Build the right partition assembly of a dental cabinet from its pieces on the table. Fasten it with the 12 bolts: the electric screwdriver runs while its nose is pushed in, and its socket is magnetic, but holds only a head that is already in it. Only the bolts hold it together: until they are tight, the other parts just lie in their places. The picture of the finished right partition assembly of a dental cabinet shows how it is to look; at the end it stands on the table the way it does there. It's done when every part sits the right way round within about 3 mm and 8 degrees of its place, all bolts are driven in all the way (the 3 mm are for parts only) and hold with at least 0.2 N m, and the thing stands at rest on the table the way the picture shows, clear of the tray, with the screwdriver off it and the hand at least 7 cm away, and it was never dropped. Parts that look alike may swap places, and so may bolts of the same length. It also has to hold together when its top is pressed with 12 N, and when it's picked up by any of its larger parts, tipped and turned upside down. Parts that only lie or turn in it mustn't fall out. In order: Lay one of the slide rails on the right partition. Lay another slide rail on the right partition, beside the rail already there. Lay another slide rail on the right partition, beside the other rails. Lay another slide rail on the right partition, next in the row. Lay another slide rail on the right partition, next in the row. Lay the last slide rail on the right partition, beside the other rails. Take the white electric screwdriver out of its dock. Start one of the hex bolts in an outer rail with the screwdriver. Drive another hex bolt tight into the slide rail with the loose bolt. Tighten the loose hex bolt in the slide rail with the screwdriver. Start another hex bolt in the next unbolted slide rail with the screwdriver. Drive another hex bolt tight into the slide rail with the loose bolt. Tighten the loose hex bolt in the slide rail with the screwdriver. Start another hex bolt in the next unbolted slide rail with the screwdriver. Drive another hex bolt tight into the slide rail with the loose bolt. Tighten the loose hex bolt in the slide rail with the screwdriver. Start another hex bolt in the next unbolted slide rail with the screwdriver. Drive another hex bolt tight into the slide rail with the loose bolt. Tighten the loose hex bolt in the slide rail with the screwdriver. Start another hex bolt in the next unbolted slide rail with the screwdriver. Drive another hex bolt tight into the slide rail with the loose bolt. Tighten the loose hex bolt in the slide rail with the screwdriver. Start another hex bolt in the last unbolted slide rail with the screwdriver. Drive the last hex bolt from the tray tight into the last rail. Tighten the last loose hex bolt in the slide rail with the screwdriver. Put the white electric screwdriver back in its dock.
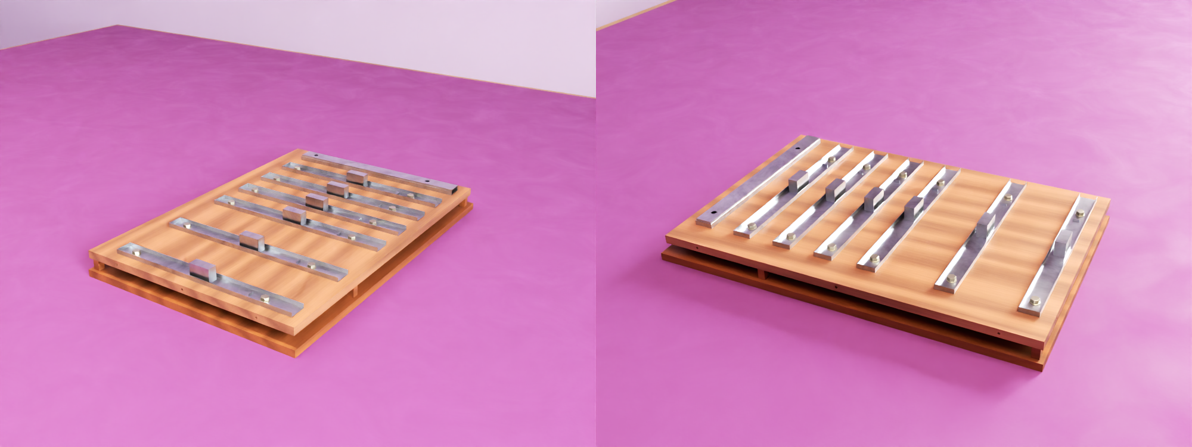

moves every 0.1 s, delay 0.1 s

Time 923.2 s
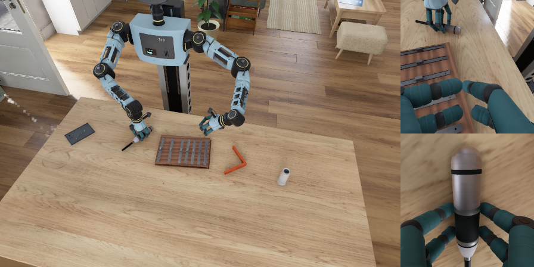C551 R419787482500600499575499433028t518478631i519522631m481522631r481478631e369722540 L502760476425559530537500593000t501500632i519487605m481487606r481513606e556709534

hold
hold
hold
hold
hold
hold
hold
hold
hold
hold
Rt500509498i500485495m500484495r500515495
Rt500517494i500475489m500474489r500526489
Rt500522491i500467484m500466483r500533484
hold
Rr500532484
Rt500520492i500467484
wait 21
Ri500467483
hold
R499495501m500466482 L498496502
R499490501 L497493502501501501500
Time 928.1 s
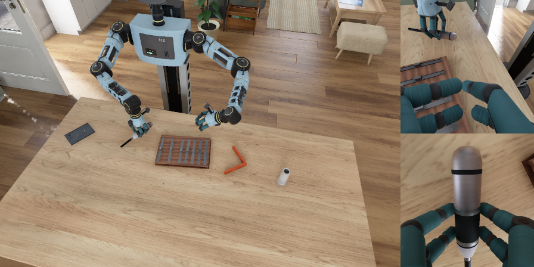C551 R418778483501600499576498435026t518479630i519521631m481521631r481479631e366718540 L497751478425555537544499590000t501500632i519487605m481487606r481513606e556709533

R500450534499477491500 L480481510502505503500
R502446539499474490500 L479482510502505503500e495498493
R505445542500471489500 L478483510502505503500
R509446544500469489500 L478484510502506504500
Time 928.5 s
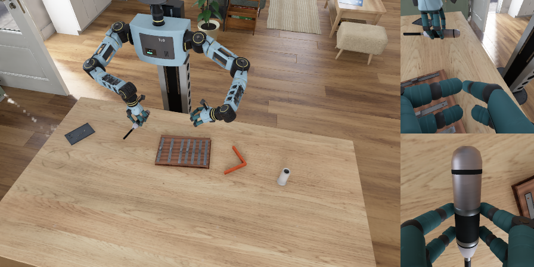C551 R419763493510599498588490454026t518479630i519521631m481521631r481479631e355715543 L490745481425551542549499587000t501500632i519487605m481487606r481513606e555708532

R513449546500468488500e482488507 L477486511502506504500
R516451547500466487500 L476487511502505504500
R518455547500464487500 L476487511502505504500
R520458545500462486500 L475487511503506504500
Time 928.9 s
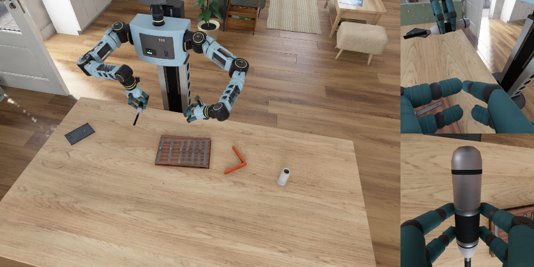C551 R422746507523597503597477488026t518479630i519521631m481521631r481479631e348712546 L483740484426547548554499584000t501500632i519487605m481487606r481513606e553709530

R521465540500460485500 L476489510503506504500
R521472535500459485500 L477491510503506504500e489502490
R518481525500460484500 L480492509502506504500
R515488517499461484500 L482494509502506504500
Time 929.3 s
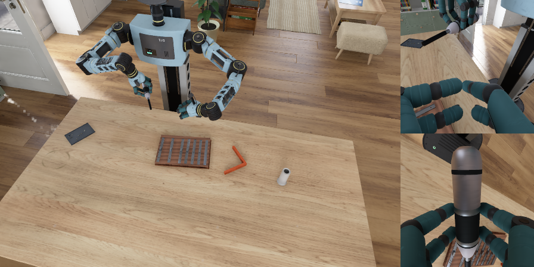C551 R429734521534593516588463530026t518479630i519521631m481521631r481479631e349711546 L475736488428542555560499580000t501500632i519487605m481487606r481513606e550710527

R510495508499465486500 L486496507502505504500
R505500501499471489500m500467483 L488497506502505503500
R502501499500481493500 L492498504
L495499503501502501500
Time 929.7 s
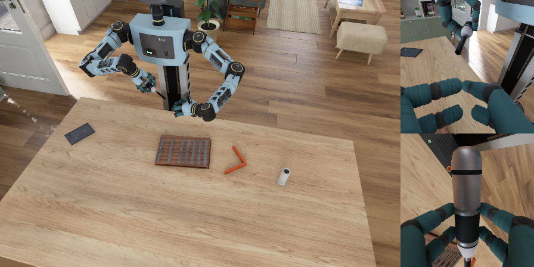C551 R432732525539587531561451562026t518479630i519521631m481521631r481479631e352714544 L470735490430538560565500576000t501500632i519487605m481487606r481513606e547711524

hold
hold
hold
R499499501
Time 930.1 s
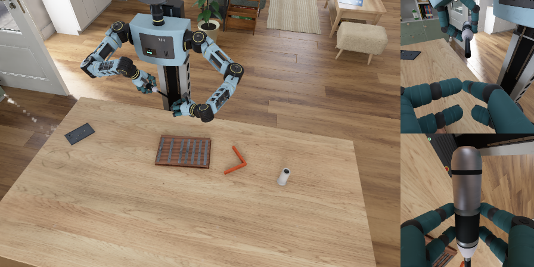C551 R433732524539586534554449567026t518479630i519521631m481521631r481479631e354714544 L469735490430537562566500575000t501500632i519487605m481487606r481513606e546712524

hold
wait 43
B502499496
B507495486
B514490473
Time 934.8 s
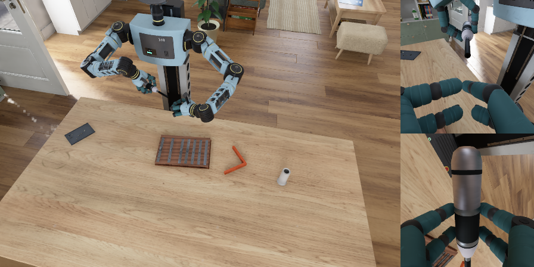C551 R432732524539586534555449566026t518479630i519521631m481521631r481479631e353714544 L468735490431536562567500575000t501500632i519487605m481487606r481513606e546712523

R496500499500500499500 B521485460
B526480448
R497499501 B530476439
B534474432
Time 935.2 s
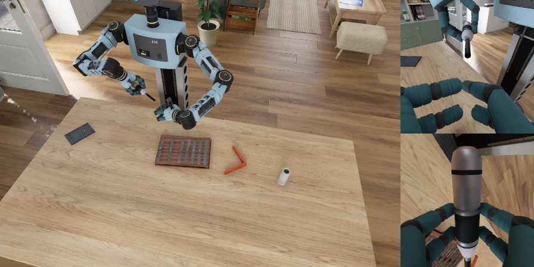C551 R415732520543586529562449559026t518479630i519521631m481521631r481479631e338715549 L447735482438536570575500566000t501500632i519487605m481487606r481513606e527712505

B536473428
B536472427
B535472429
B533474433
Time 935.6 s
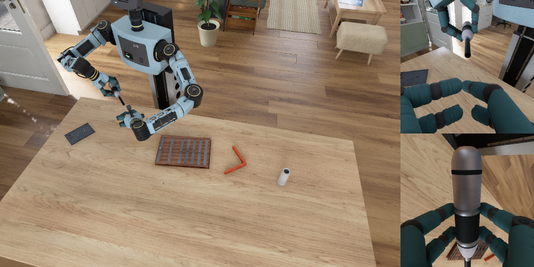C551 R382732517548585519573449545026t518479630i519521631m481521631r481479631e313715563 L404735473455536582587500549000t501500632i519487605m481487606r481513606e488712479

B529477440
B525481450
B520485461
B514490473
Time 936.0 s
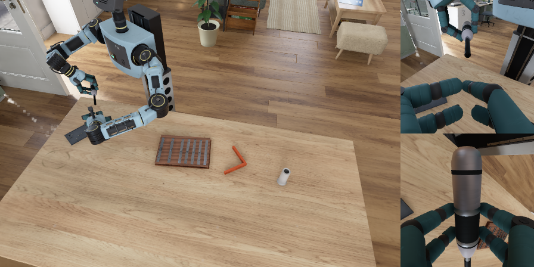C551 R353732522551585510580449531026t518479630i519521631m481521631r481479631e295715579 L367735474471537588595499531000t501500632i519487605m481487606r481513606e452712464

B506496487
hold
hold
hold
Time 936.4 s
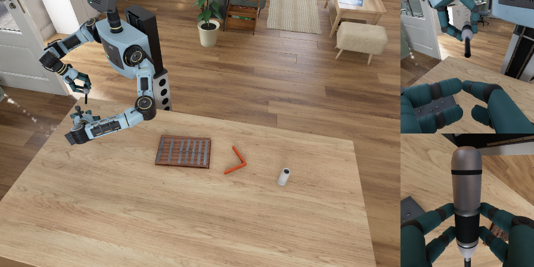C551 R346732524552585507582449526026t518479630i519521631m481521631r481479631e290715584 L357735476476537590596499527000t501500632i519487605m481487606r481513606e441711461

hold
hold
R499499501
hold
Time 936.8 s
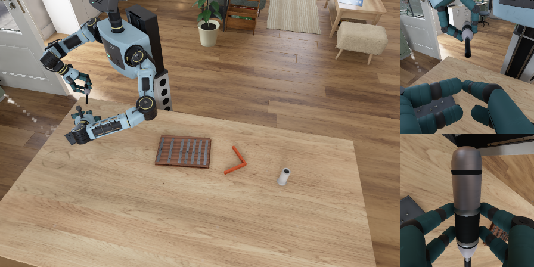C551 R346732524551585507582449526026t518479630i519521631m481521631r481479631e290715583 L358735475475536590596500527000t501500632i519487605m481487606r481513606e441712461

hold
hold
Rt500519493
hold
hold
